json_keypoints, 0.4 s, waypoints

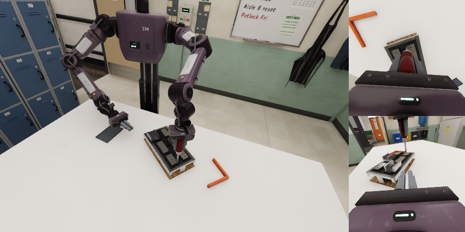R 467 7 108, 49 86 -16, 87 -50 0, 7. L 628 300 183, 2 1 -100, 24 -97 0, 33. Base. Camera 1137 272 753, -79 -2 -61, -9 99 9
{"right": {"points": [407.8, -96.1, 128.1, 455.0, 13.4, 108.5, 478.7, -0.3, 108.4]}, "left": {"points": [625.8, 299.1, 303.3, 634.6, 274.0, 183.3, 621.7, 325.6, 183.3]}, "base": [0.0, 0.0, 0.000]}

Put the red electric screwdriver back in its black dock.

{"right": {"points": [408.0, -95.9, 127.9, 454.6, 13.8, 108.3, 479.4, -0.5, 108.2]}, "left": {"points": [625.0, 299.4, 298.9, 631.3, 278.9, 178.9, 620.9, 321.0, 179.0]}, "base": [-0.1, -0.2, 0.000]}
